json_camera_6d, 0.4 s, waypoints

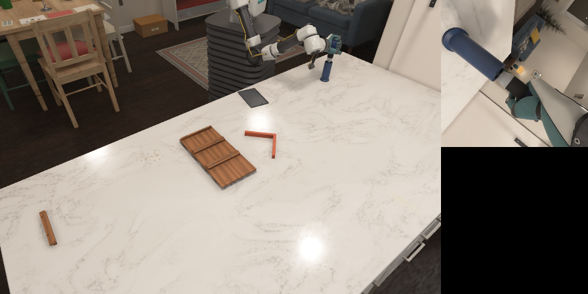R 617 -486 1516, 99 13 7, 0 -53 85, 0, tips 36 65 102, 19 36 71, 5 35 71, -9 30 67, -24 37 54. Base. Camera 832, -1 -74 -67
{"arm": {"position": [0.617, -0.486, 1.516], "rotation": [-0.147, 0.836, 0.528, 0.004, -0.533, 0.846], "gripper": 0.000, "thumb": [0.036, 0.065, 0.102], "index": [0.019, 0.036, 0.071], "middle": [0.005, 0.035, 0.071], "ring": [-0.009, 0.030, 0.067], "little": [-0.024, 0.037, 0.054]}, "base": [0.000, 0.000, 0.000]}

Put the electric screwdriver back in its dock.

{"arm": {"position": [0.617, -0.484, 1.518], "rotation": [-0.148, 0.836, 0.529, 0.005, -0.534, 0.845], "gripper": 0.000, "thumb": [0.033, 0.072, 0.098], "index": [0.021, 0.045, 0.054], "middle": [0.005, 0.045, 0.054], "ring": [-0.010, 0.042, 0.049], "little": [-0.020, 0.038, 0.055]}, "base": [0.000, 0.000, 0.000]}
